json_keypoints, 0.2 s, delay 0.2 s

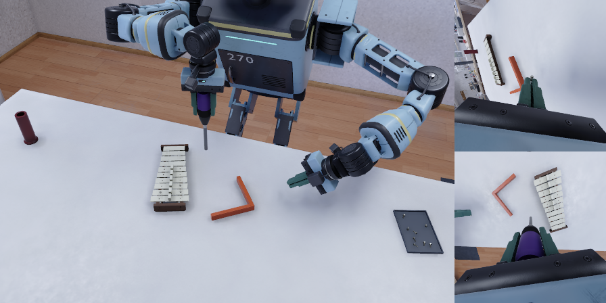R 494 -35 268, 4 1 -100, 26 -96 0, 38. L 490 235 69, 0 -74 -67, 21 65 -73, 2. Base. Camera 1372 341 965, -70 -25 -67, -33 94 0
{"right": {"points": [488.5, -36.3, 387.6, 486.0, -7.3, 267.7, 501.1, -63.0, 267.8]}, "left": {"points": [489.8, 324.7, 148.8, 492.3, 242.6, 60.7, 487.8, 228.3, 76.6]}, "base": [0.0, 0.0, 0.000]}

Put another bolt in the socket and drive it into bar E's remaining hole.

{"right": {"points": [488.3, -36.5, 388.6, 490.5, -24.9, 268.7, 496.2, -45.6, 268.8]}, "left": {"points": [489.7, 247.9, 135.0, 485.6, 148.7, 66.8, 493.6, 139.5, 82.6]}}
